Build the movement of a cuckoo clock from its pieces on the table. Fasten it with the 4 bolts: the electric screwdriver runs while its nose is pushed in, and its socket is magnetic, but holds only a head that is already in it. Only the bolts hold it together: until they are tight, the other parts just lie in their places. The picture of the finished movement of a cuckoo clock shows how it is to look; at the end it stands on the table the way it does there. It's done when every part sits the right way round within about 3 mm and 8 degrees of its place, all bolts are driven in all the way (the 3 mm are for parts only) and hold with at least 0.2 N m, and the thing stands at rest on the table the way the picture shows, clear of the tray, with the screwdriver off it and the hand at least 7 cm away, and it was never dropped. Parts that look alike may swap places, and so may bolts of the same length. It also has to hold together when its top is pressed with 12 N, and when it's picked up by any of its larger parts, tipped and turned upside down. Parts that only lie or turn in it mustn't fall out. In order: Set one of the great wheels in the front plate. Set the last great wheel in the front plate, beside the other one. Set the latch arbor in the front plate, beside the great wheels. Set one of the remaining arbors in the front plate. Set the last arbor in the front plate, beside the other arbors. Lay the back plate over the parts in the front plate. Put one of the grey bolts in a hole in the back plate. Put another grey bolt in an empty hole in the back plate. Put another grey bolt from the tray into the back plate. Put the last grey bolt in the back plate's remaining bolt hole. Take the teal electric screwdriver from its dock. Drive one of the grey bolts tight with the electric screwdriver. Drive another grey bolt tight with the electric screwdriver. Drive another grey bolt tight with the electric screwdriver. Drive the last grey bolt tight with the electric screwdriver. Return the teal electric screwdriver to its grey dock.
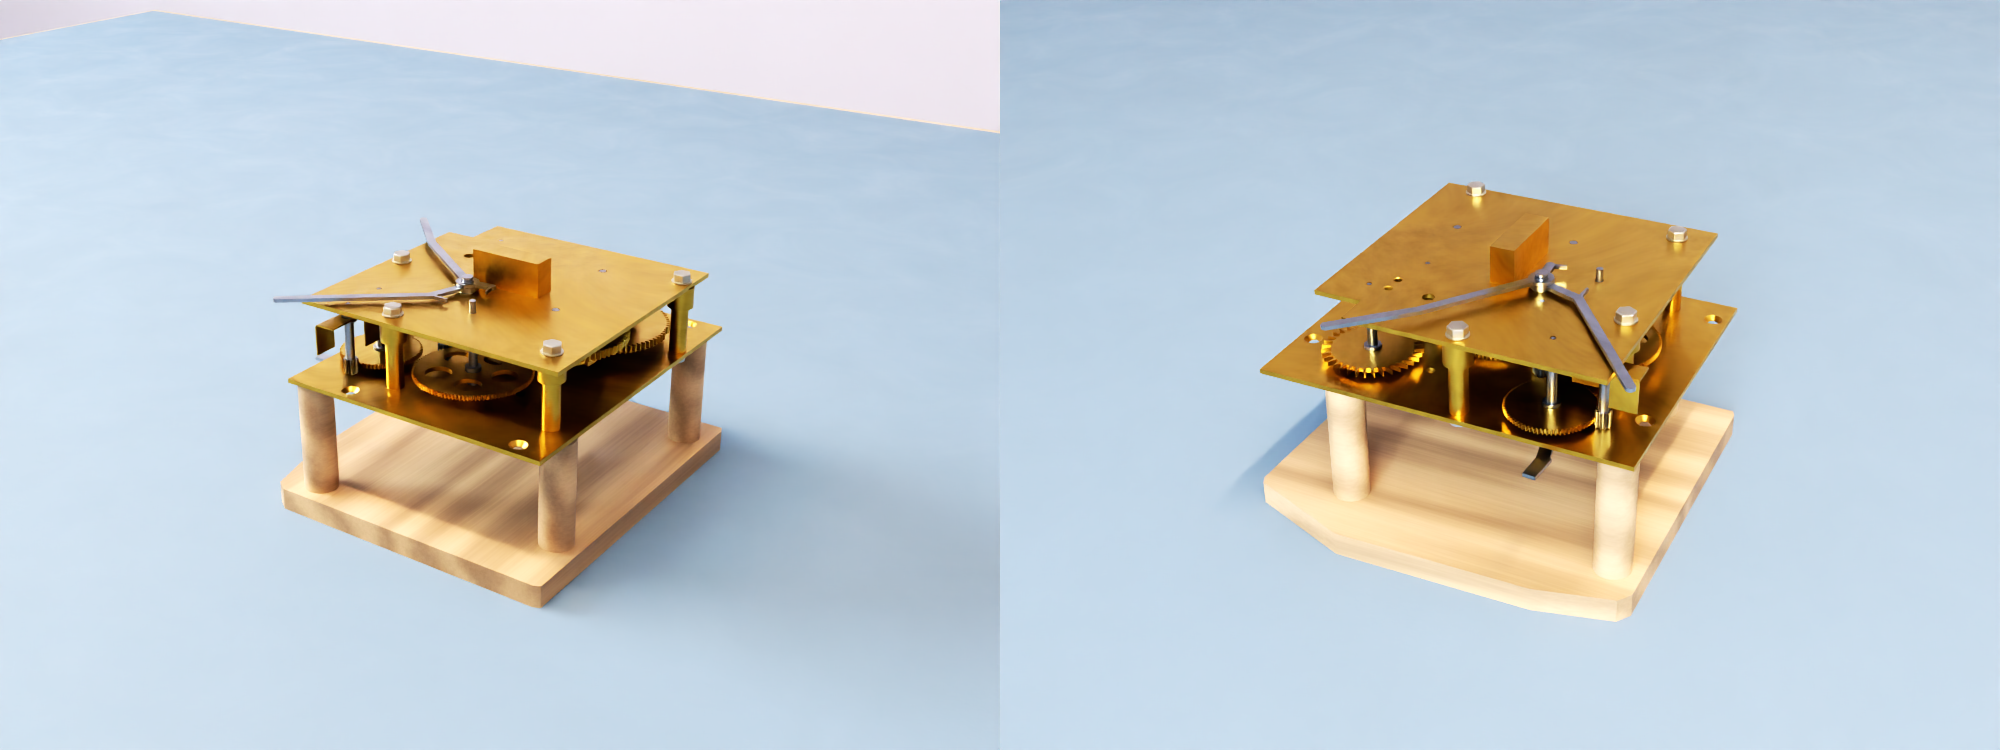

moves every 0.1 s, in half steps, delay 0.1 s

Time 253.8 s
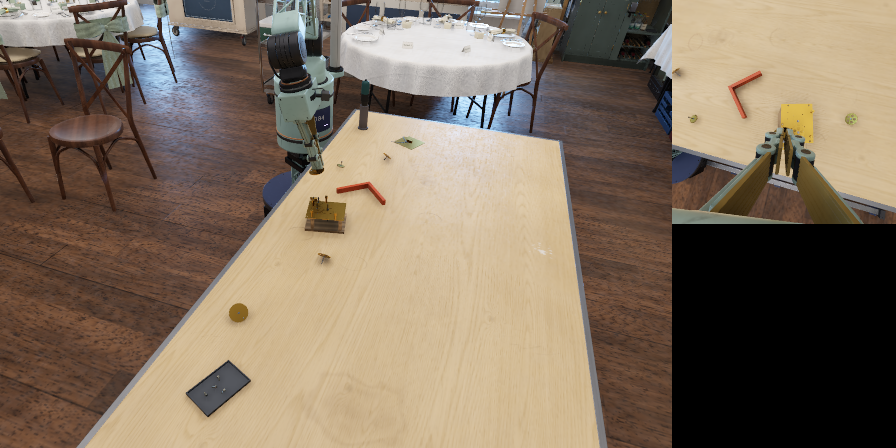C536 R491661552521598502484506402003e474532659

R568494451490446516500
R561542454490442516500
R544574468492442515500
R526590481492450512500
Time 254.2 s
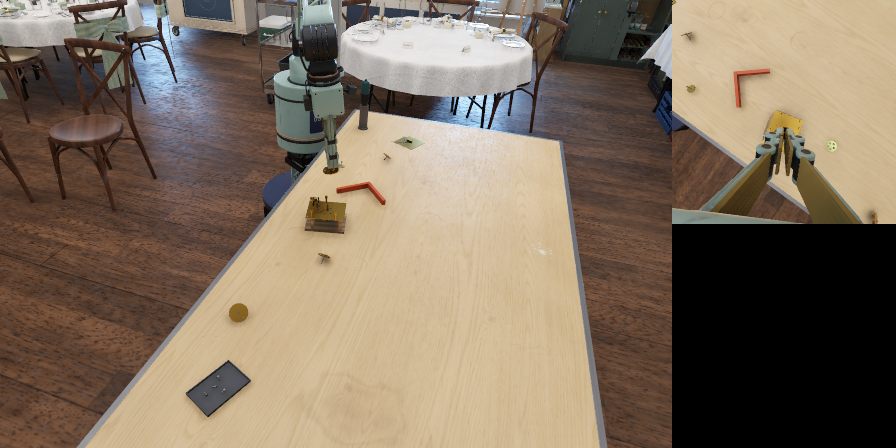C536 R503662543508600503525501403003e486543652

R517590489493458511500
R509576495494470508500
R505560496495482507500
R502534499497490503500
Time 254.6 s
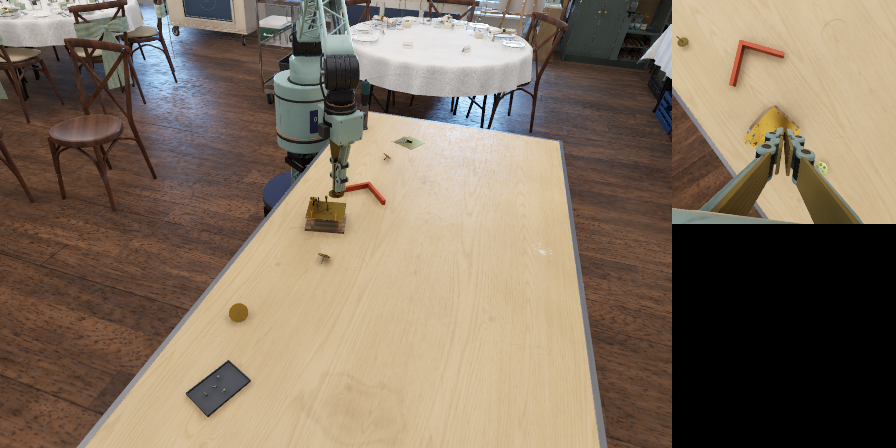C536 R507680540501600502550501414003e491550648

hold
hold
hold
hold
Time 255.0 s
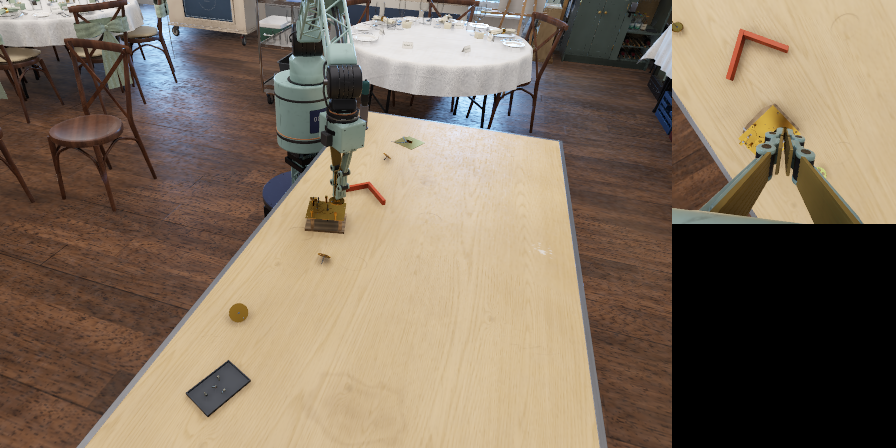C536 R507682540500600501553501415003e491550648

hold
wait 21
R500508503500498500500
R501520507499496498500
R502530509499496498500
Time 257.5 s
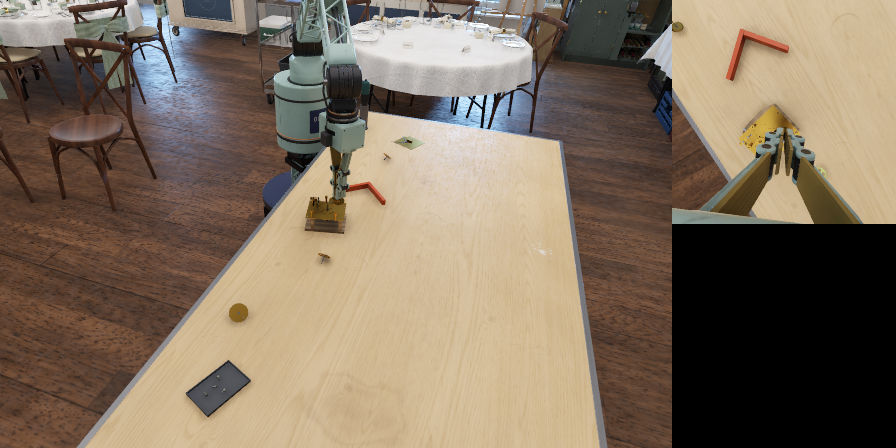C536 R507684541500600501554501416003e491550647

R501532504
R500530500
R500526497
R502514499
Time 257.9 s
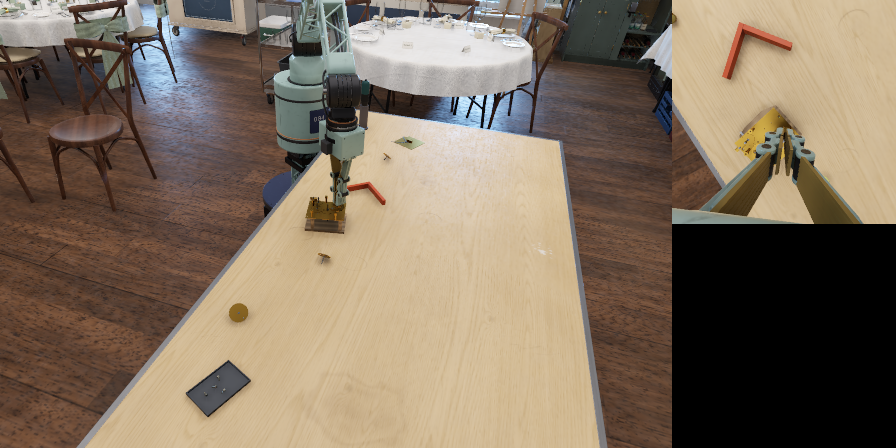C536 R507691542501600501555500417003e491553646

R500506500
hold
hold
hold
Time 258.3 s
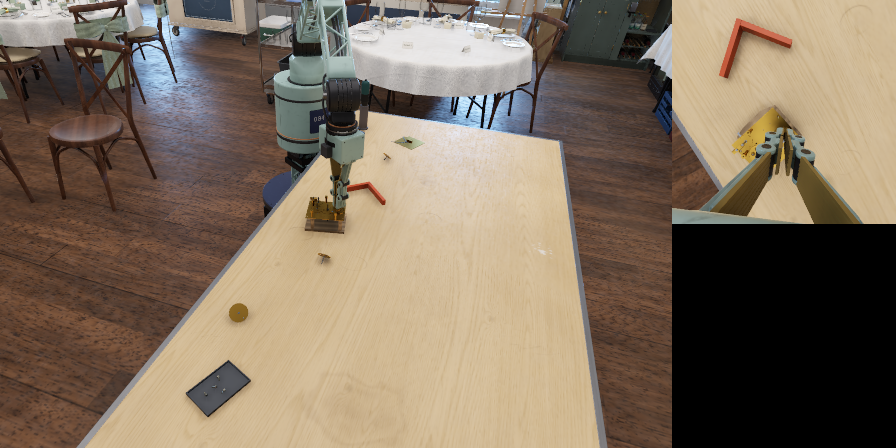C536 R507692541501600501555500416003e491553646

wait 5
R499500498
R493502495
R489506493
hold
R497502497
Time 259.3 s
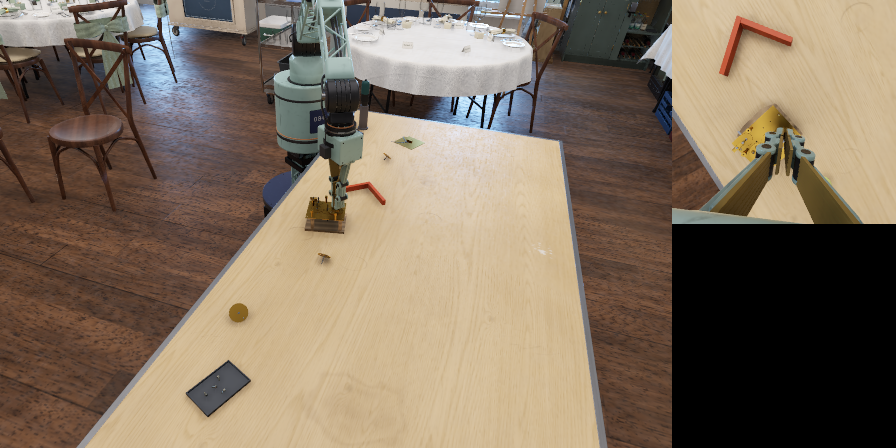C536 R506693540501600501555500416003e491554645

hold
hold
hold
hold
hold
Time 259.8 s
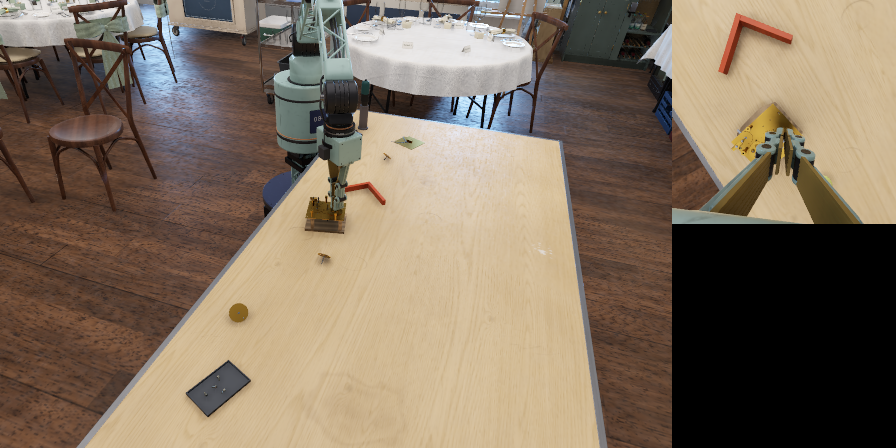C536 R506693540501600501555500416003e491554645

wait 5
R500504500
R500506500
hold
hold
hold
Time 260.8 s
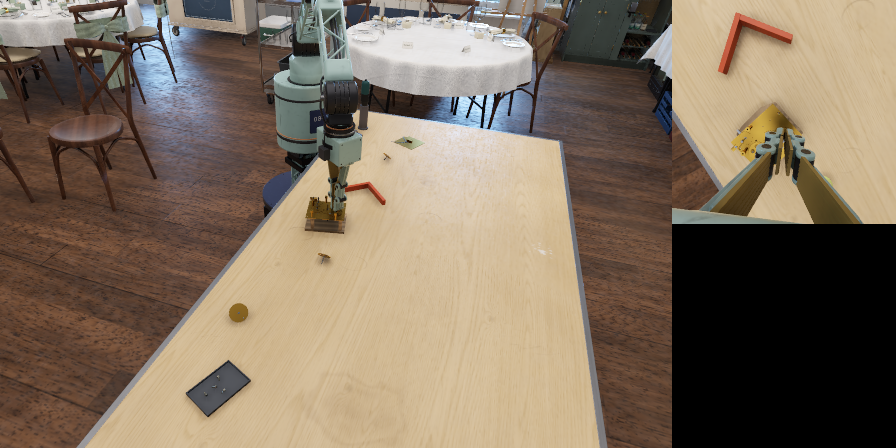C536 R506693540501600501555500416003e491555645

hold
hold
hold
hold
hold
R500500500
R500498500
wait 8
R497500500
R496500498
hold
hold
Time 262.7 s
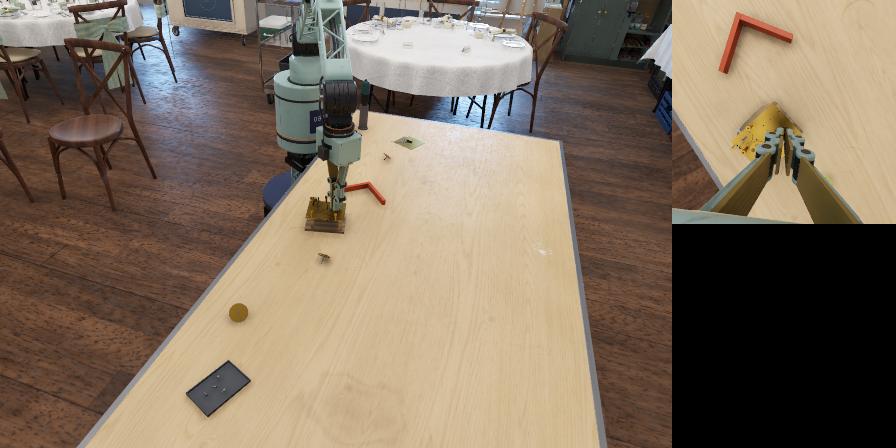C536 R505693540501600501555500416003e490555645

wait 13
R500502500
R500504500
hold
hold
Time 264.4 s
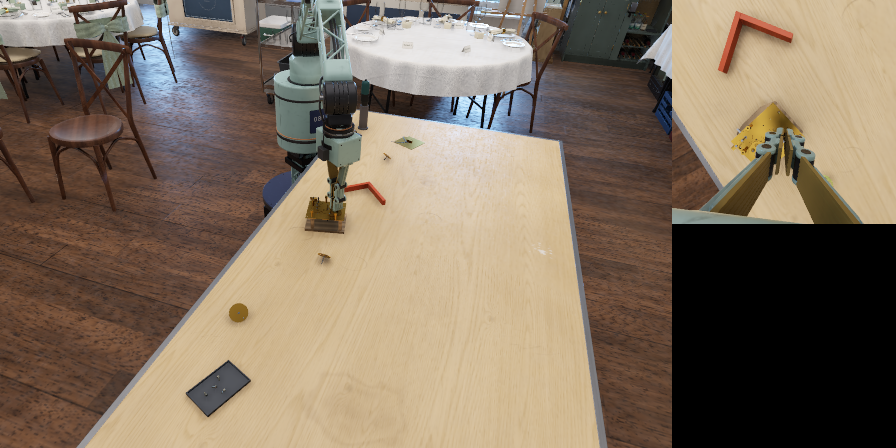C536 R505694540501600501555500416003e490555645

hold
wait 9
R500500500500500500514
R500500500500500500504
hold
